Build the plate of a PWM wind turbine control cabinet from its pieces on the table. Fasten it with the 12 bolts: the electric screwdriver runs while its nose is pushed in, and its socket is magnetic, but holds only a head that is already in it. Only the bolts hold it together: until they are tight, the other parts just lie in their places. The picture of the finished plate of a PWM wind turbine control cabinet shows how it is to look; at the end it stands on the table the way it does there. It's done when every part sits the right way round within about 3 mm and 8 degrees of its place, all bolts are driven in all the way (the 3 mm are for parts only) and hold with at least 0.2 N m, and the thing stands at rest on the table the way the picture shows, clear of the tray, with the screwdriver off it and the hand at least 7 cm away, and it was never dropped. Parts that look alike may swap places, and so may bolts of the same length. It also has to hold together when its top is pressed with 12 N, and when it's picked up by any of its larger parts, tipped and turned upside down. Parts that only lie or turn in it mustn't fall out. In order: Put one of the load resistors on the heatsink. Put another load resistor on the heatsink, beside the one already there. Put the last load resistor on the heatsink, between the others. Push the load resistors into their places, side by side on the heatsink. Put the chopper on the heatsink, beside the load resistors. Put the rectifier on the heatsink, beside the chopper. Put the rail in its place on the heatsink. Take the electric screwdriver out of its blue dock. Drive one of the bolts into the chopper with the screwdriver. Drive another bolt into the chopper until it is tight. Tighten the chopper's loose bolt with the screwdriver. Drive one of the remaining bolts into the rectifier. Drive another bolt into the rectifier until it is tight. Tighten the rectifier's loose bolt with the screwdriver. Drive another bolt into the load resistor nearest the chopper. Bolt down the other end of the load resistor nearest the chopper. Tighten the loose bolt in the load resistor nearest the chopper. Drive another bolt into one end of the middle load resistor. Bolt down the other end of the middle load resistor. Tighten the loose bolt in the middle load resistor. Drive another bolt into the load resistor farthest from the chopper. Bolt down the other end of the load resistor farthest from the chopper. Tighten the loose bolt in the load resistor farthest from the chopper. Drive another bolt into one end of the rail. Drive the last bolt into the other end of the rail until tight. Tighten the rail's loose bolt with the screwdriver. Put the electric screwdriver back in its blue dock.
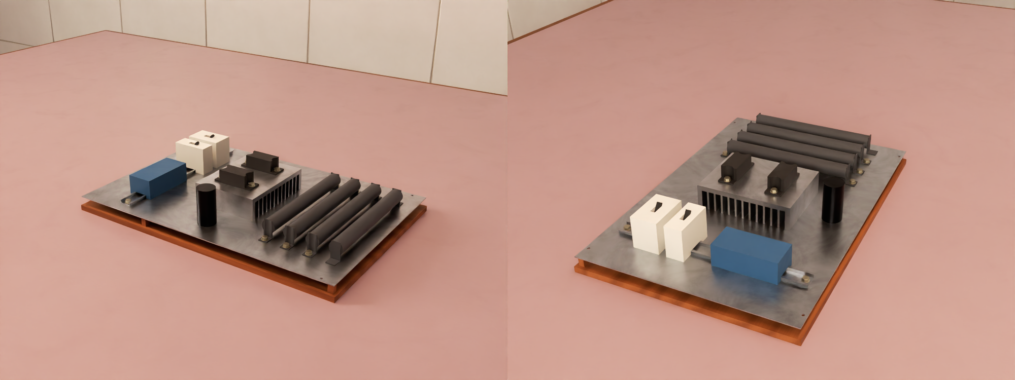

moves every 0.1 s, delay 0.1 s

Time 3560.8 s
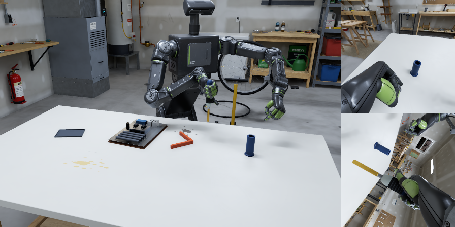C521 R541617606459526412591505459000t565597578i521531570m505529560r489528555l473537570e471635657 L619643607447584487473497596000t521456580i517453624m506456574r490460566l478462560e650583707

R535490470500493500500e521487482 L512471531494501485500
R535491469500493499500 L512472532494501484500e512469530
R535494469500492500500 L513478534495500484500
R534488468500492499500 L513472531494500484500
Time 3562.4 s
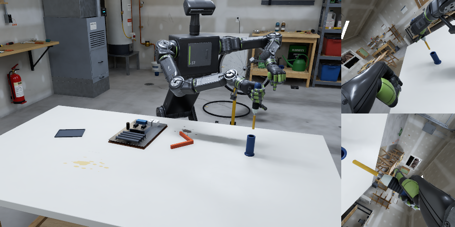C521 R591609562488526404599505489000t565597578i521531570m505529560r489528555l473537570e506612640 L637615641505594467485534593000t521456580i517453624m506456574r490460566l478462560e663565750

hold
hold
hold
R499498501500500500500
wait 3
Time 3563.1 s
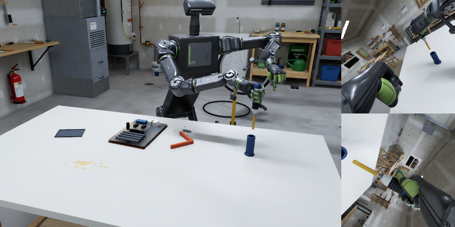C521 R591609562488526404599505489000t565597578i521531570m505529560r489528555l473537570e506612640 L637615641505594467485534593000t521456580i517453624m506456574r490460566l478462560e663565750

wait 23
R498503501
R499514500501500500500
R499523500501500501500
R498525501
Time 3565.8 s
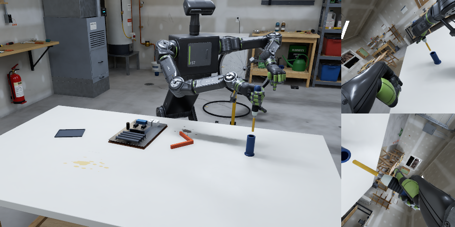C521 R591614562488526404599505489000t565597578i521531570m505529560r489528555l473537570e506613641 L637615641505594467485534593000t521456580i517453624m506456574r490460566l478462560e663565750

R497526502
R498526502
R499525501
R499524501
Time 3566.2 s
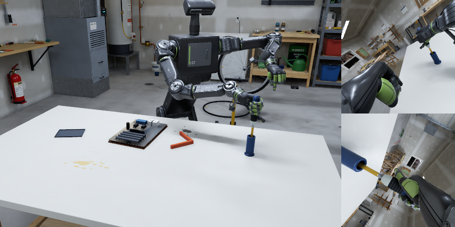C521 R591626562488526404599506489000t565597578i521531570m505529560r489528555l473537570e506618644 L637615641505594467485534593000t521456580i517453624m506456574r490460566l478462560e663565750

R498523501
R498521501
R498516501
R498510501
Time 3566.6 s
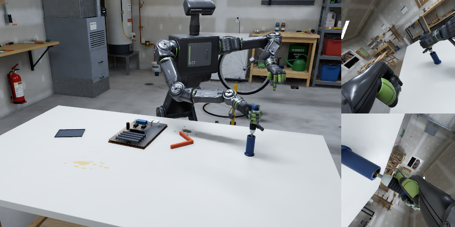C521 R591636562488526404599506489000t565597578i521531570m505529560r489528555l473537570e507622647 L637615641505594467485534593000t521456580i517453624m506456574r490460566l478462560e663565750

R498506501
R499504501
R499503502
R499501502
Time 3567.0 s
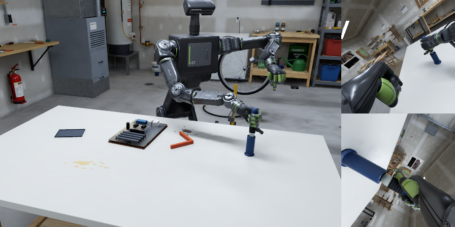C521 R590640562488526404599506489000t565597578i521531570m505529560r489528555l473537570e507623648 L637615641505594467485534593000t521456580i517453624m506456574r490460566l478462560e663565750

R499499501
R499499501
R499499501
hold
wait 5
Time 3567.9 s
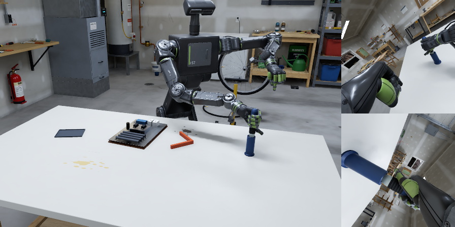C521 R591641562488526404599506489000t565597578i521531570m505529560r489528555l473537570e507624648 L637615641505594467485534593000t521456580i517453624m506456574r490460566l478462560e663565750

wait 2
R499500501
R499501501
R499503501
R498502500
R498501500
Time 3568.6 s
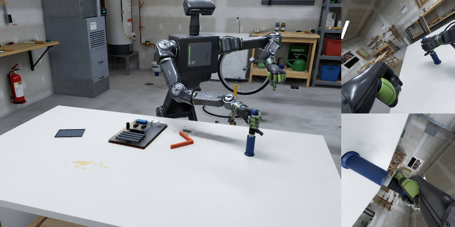C521 R591642563488526404599506489000t565596578i521531570m505529560r489528555l473537570e508624649 L637615642505594467485534593000t521456580i517453624m506456574r490460566l478462560e663565750

hold
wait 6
R499499500i500501497m500501498r500501499l500500498
Ri500506504m500506506r500506507l499503498
Ri501515509m500516517r499514517l499506496
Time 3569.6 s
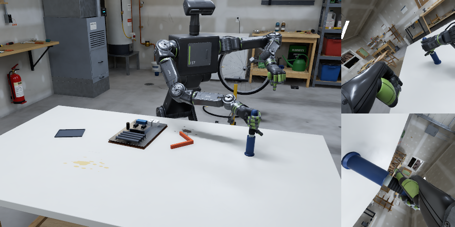C521 R590642563488527404599506490000t565596578i521531570m505529560r489528555l473537570e507624649 L637615642505594467485534593000t521456580i517453624m506456574r490460566l478462560e663565750

Ri501517507m500521518r499518520l499507497
Ri501516503m500519515r499517513l499505496
Rt500498504i501512499m500517507r500514507l499503494
Rt501497504i501517505m499521510r499518509l499504496
